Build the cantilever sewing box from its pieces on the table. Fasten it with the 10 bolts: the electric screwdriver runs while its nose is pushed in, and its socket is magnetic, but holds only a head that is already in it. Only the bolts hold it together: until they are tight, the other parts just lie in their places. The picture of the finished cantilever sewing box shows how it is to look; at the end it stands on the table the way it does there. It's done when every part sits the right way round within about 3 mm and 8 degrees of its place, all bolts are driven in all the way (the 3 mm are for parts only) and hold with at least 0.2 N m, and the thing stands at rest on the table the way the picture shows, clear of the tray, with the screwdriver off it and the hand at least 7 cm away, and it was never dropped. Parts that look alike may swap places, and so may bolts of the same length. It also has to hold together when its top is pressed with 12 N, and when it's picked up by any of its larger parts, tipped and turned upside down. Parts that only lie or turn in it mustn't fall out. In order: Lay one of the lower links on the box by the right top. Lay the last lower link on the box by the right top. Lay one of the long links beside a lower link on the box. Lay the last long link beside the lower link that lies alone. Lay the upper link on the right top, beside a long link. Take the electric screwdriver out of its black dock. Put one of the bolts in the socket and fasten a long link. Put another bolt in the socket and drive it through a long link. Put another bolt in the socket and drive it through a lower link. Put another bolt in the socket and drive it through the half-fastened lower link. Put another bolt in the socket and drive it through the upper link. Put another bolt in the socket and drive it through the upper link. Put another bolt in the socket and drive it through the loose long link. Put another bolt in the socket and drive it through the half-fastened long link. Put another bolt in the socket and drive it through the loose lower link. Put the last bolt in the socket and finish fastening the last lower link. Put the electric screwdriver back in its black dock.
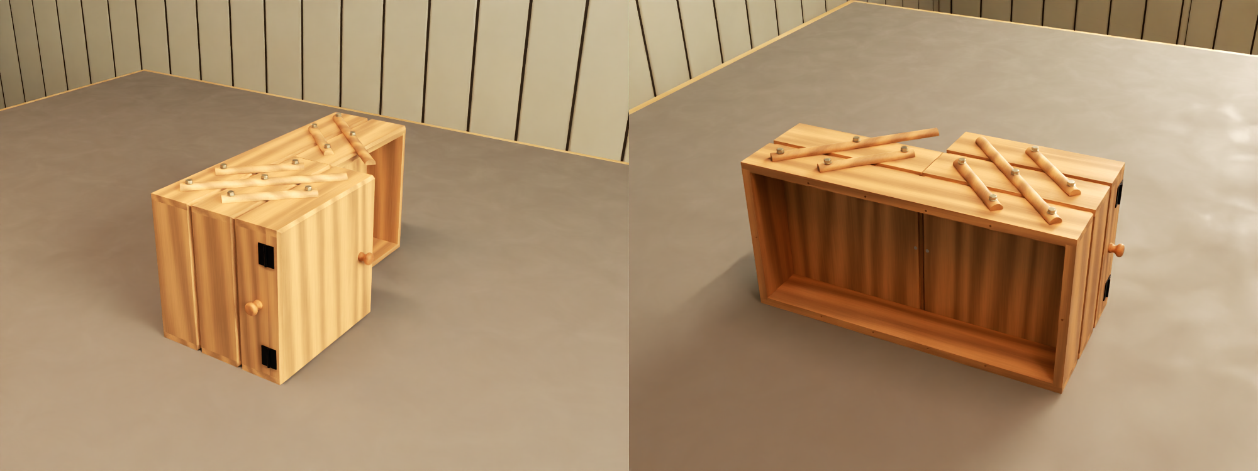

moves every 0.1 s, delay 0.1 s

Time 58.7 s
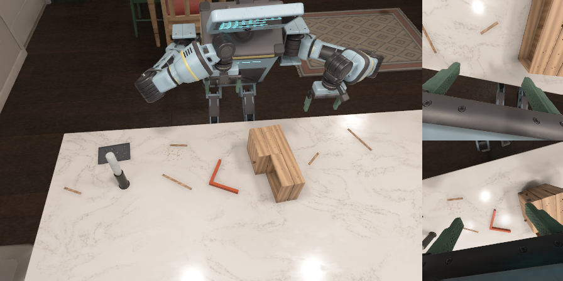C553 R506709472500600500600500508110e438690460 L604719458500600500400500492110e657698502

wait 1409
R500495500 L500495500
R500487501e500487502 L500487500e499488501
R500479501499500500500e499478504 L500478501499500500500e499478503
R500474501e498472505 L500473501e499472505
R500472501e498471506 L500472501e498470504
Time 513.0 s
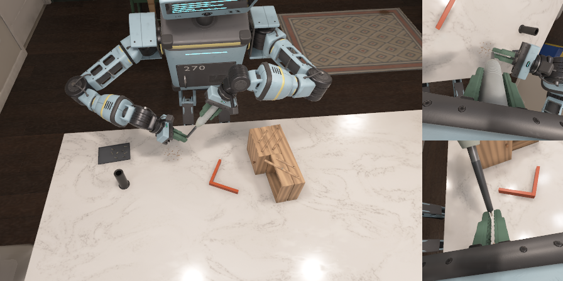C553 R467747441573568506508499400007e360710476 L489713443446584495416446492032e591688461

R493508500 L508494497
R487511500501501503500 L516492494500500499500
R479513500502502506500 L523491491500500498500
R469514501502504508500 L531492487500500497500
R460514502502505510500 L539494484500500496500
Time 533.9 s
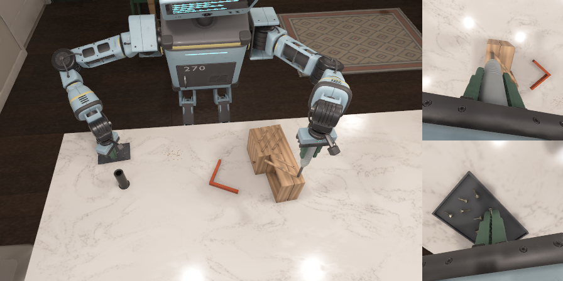C553 R380786445500600499468499405002e344696503 L578713397500600499400499491032e601680467

hold
hold
hold
hold
hold
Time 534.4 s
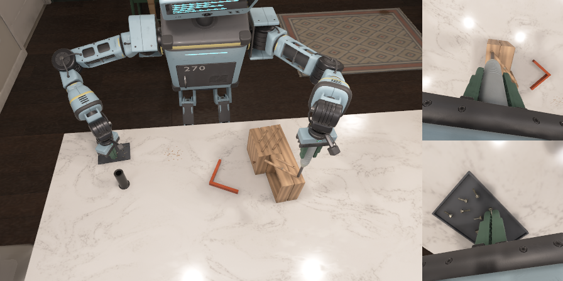C553 R380786445500600499468499405002e344696503 L578713397500600499400499491032e601680467

hold
hold
hold
hold
hold
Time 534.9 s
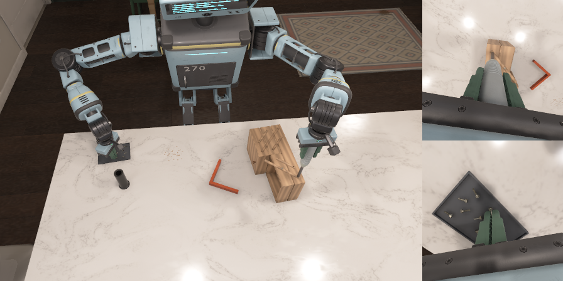C553 R380786445500600499468499405002e344696503 L578713397500600499400499491032e601680467

hold
hold
hold
hold
hold
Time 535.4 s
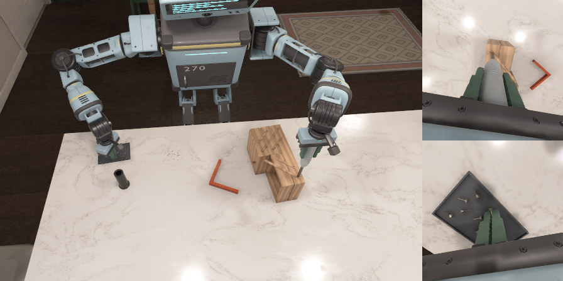C553 R380786445500600499468499405002e344696503 L578713397500600499400499491032e601680467

hold
hold
hold
hold
hold
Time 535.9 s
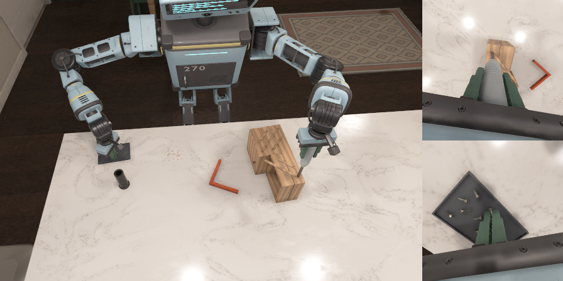C553 R380786445500600499468499405002e344696503 L578713397500600499400499491032e601680467

hold
hold
hold
hold
hold
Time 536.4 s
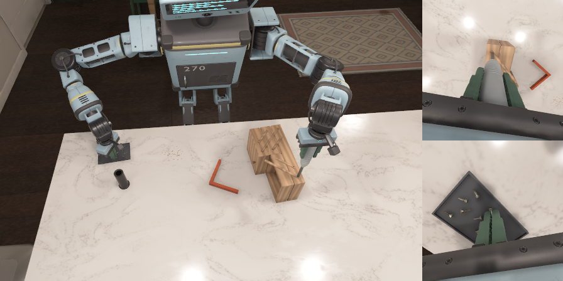C553 R380786445500600499468499405002e344696503 L578713397500600499400499491032e601680467

hold
hold
L500503499
R500499500 L500490500500497500500e499489501
R500496500 L500477501500495501500e499478502
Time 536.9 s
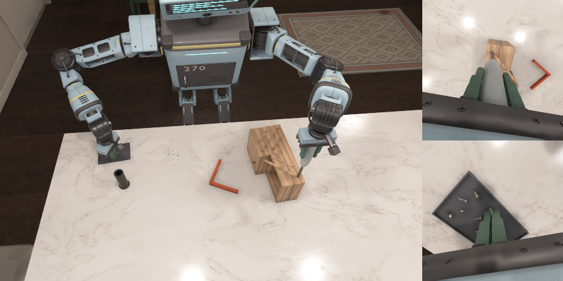C553 R380786445500600500468499405002e344696503 L578712397500600499400499491032e601680467

R500492500 L494475505500499502500e500477503
R502488502 L486482509500504503500
R507483500499499498500 L476486512499504504500e504489505
R514482499500498496500 L468493517500501505500
R524482499501496494500 L462499521500500507500e508500506
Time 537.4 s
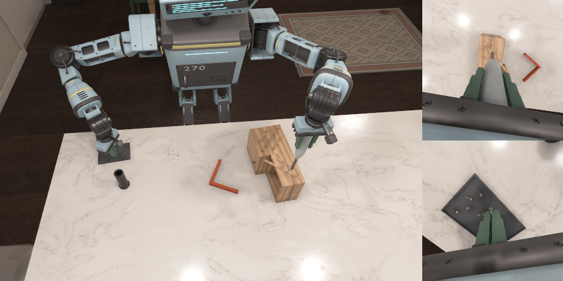C553 R382780445502600499468500405002e344693504 L571703401495600498401494491032e602671469

R534483498500495492500e502500492 L457503523499500509500
R543486499500494490500 L457506525500500509500
R548484496500493489500 L457502524499500509500
R552488500501492488500 L456507525500500509500
R554485499499491487500 L454504525500500509500
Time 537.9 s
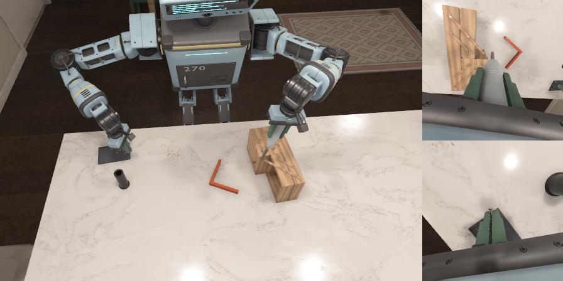C553 R404771443518598501479505402002e345695500 L548705414480598497403479491032e606673472

R554485498499492486500 L453504525500500509500
R554484496499492486500 L453503524499500509500
R555484496498492487500 L453502525499500509500e494513494
R555485497497493487500 L455501525499500509500
R555485497497493487500 L456502525500500510500
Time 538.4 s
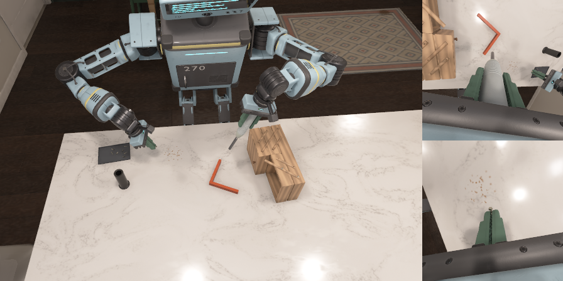C553 R434763442542591503496505400002e350701489 L522707427464593496407464492032e604678470

R552485498498493488500 L457504524500500509500
R546484498498495489500 L457505522499500509500
R540485499498496491500 L457507521499501509500e487506490
R530487500498497494500e512505485 L462508517500500507500
R520489502499498496500 L469506512500500505500
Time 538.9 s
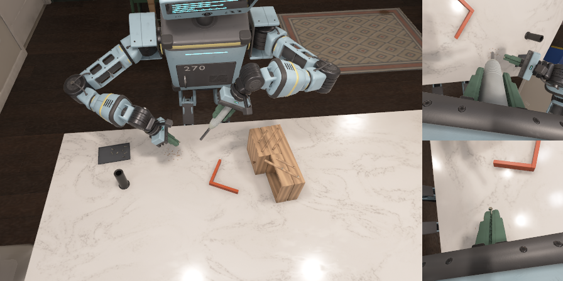C553 R459755441558581505507501400002e359709477 L499710439450586495414450492032e598683465

R512492502 L476506508499500504500
R506496501 L483507505500500503500
R502497500 L491504503
L496502501
L498501501
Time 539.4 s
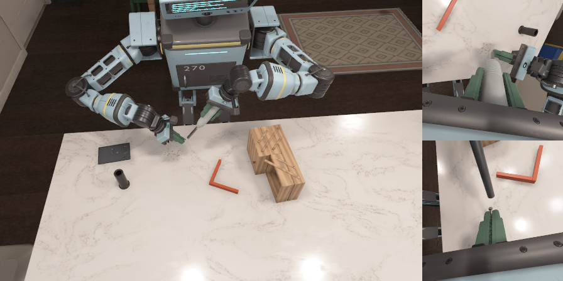C553 R464751442560580505508500400002e362709474 L489713442446584495417445492032e593685462

hold
hold
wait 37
R501500500
R502499499
R503498498
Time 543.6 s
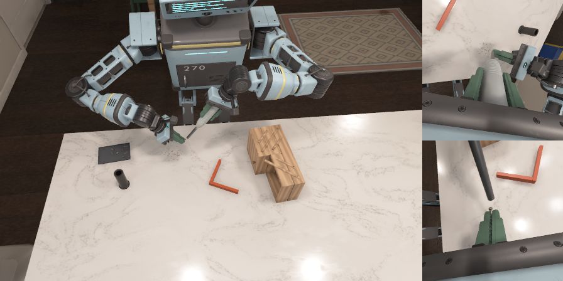C553 R464751442560580505508500400002e362709474 L489714443446584495417446492032e592685461

R504496498
R505495498
R504495499
R503495500
R502495500
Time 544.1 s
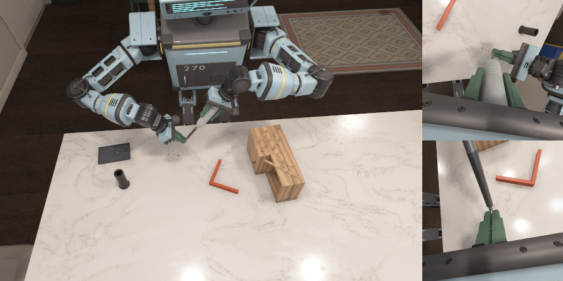C553 R466749441560580505508500400002e364709472 L489714443446584495417446492032e592685461

R502495500
R502496500
hold
R501498500
R500497500500500498500
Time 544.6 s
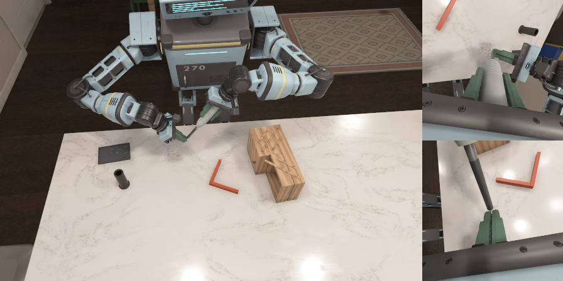C553 R467748441560580505508500400002e364709471 L489713443446584495417446492032e592685462

R501497500500500494500
R502498500500500491500
R503498500501500488500
R504497500501500489500
R505495501500500493500
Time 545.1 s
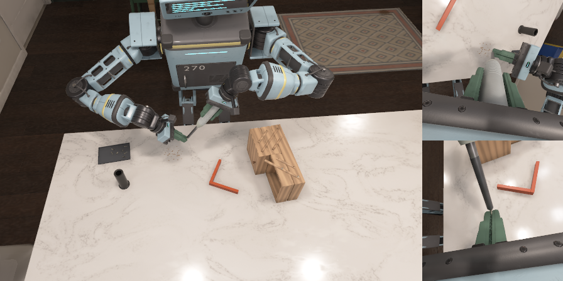C553 R467747441570572506508500400002e362710474 L489713443446584495417445492032e592685462

R505494501500500496500
L499502500
hold
R500499500
R499500500
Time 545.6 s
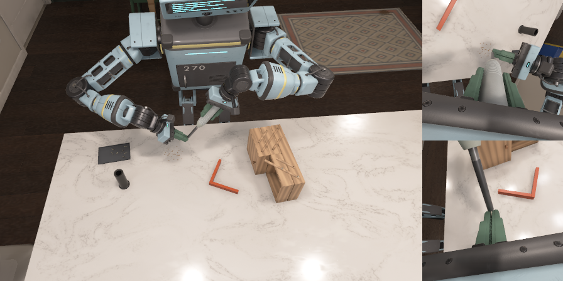C553 R468746441572569506508500400002e361711476 L490713443446584495417445492032e592685462

R498502500
R498502500
hold
hold
hold
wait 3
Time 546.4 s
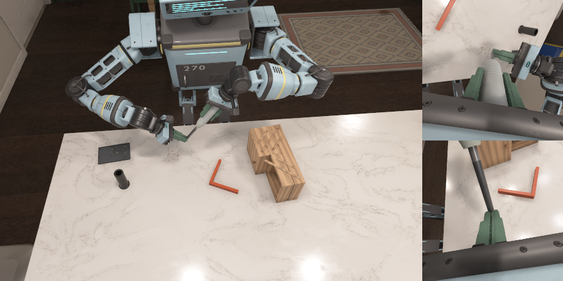C553 R468747441573568506508500400001e361711476 L489714443445584495417445492032e592686462

hold
hold
hold
hold
hold
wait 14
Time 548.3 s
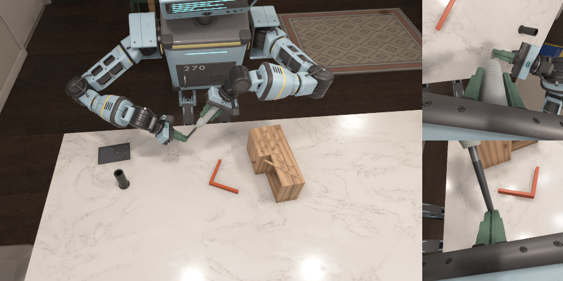C553 R468747441573568506508500400001e361711476 L489714443445584495417445492032e592686462

hold
hold
hold
hold
hold
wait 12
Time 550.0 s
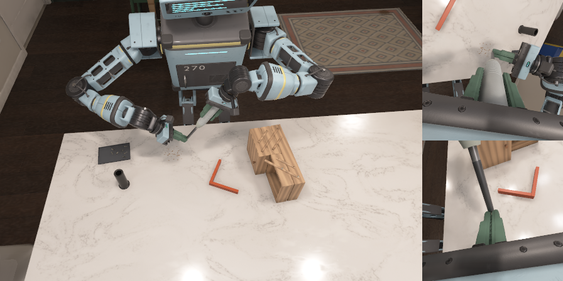C553 R468747441573568506508500400001e361711476 L489714443445584495417445492032e592686462

hold
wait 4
R500500500500500500514
R500500500500500500508
L500499500
R500501500
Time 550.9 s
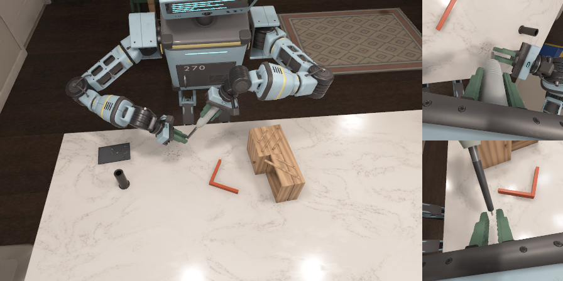C553 R468747441573568506508500400009e361711476 L489714443446584495417445492032e592686462

R499502500 L501498500
R496505500 L505495500
R493508500501501501500 L509493499
R487510501504504503500 L517493496501501499500
R479512502507508505500 L525494492501501497500
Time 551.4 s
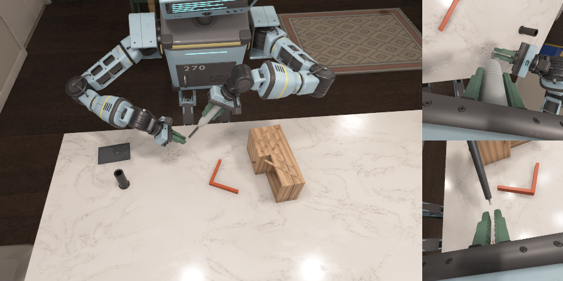C553 R465750441572569506507501400008e360712478 L492712442446584495416446492032e594685462

R471513503511514508500 L532495487502500496500
R464514504515519512500 L537495484502500495500
R459514506517522514500 L542495481502501494500
R455514508518525515500 L546496480503501493500
R452513509518528515500 L547495481503501493500
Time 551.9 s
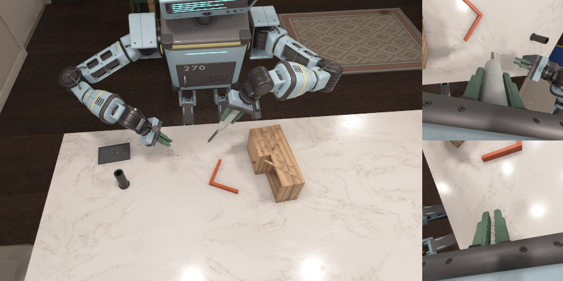C553 R447757443559581503472524407008e353706485 L512710434454589499412454492032e602684468

R450513508517529516500 L547493482502501493500e512491510
R449514508515529516500 L546492483502500493500
R449514509513530515500 L547492483502500493500
R450514509511531515500 L548492482502501493500
R451515509510532515500 L548493480503501493500
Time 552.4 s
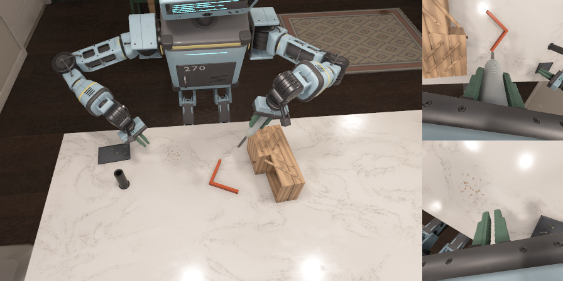C553 R419765448535594501421530446008e346697497 L537706424466594504406466491032e608680473

R451515509508533515500 L548493479503501492500
R449516508506533515500 L547493479502501493500e498489500
R452515507504531514500 L542496481502500494500
R457513507503528513500 L537500483502500494500
R466513506502522510500 L528505488502501495500e498491499
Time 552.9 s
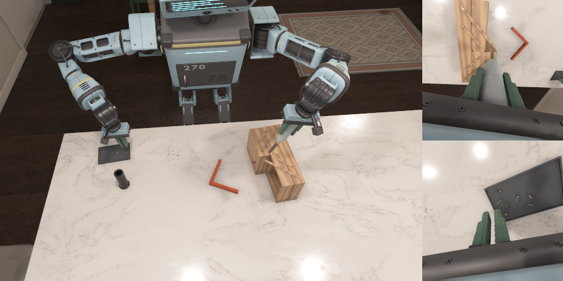C553 R393773452509600499401509505008e343689507 L562703414477597510403478491032e608676474

R476509502500516507500 L518503492500500496500
R486507502500510504500 L510503496
R494504501500504502500 L503502499
hold
hold
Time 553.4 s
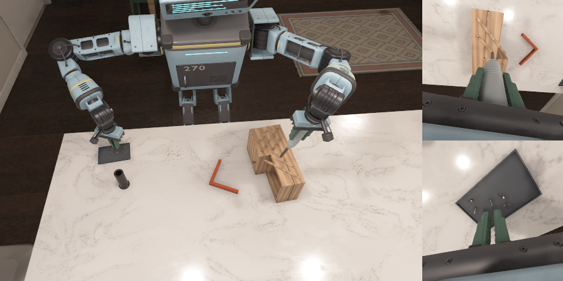C553 R383777453500600499403500526008e342688509 L569706411482598510402483491032e607674474

hold
R500500500
hold
L500500500
hold
L500499500
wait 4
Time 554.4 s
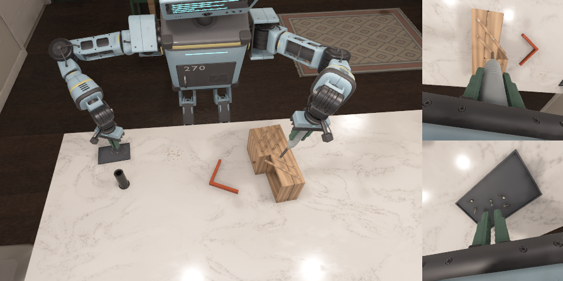C553 R383777453500600499403500526008e342689509 L569706411482598510402483491032e608674474

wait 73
R500502500 L500500501
R500504500 L500501501
R500508500 L500502503
R500511500 L499503505
R500514500 L499504505
R500515499 L499505503
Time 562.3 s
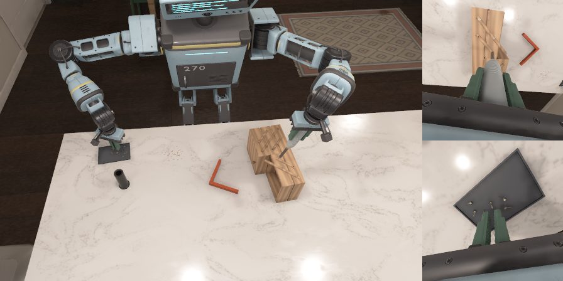C553 R383780453500600499403500526008e343690508 L569707412482598510402483491032e609675475

R500513499 L499505502
R500510500500501500500 L499503501
R500507501 L500502500
R500504500 L500502500
R500502500 L500503500
